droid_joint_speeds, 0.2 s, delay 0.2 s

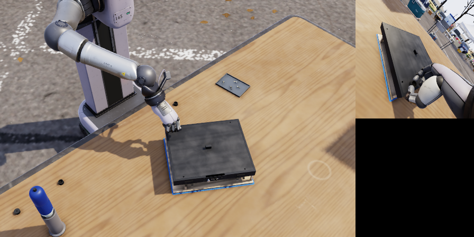R joints 111 44 59 79 -91 -47 41, 634 -191 849, -5 8 -100, 100 -1 -5, 6, tips 14 25 90, 15 51 91, 6 37 59, -8 34 52. Torso joints 647. Base. Camera 1203 -682 1788, -47 43 -77, 66 75 1

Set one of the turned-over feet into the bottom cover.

[0.01, -0.01, -0.01, -0.01, 0.01, -0.02, 0.01, 0.94, 0.000, 0.000, 0.000, 0.000, 0.000, 0.000, 0.000, 0.000, 0.000, 0.000, 0.000, 0.000, 0.000, 0.000, 0.000, 0.00]
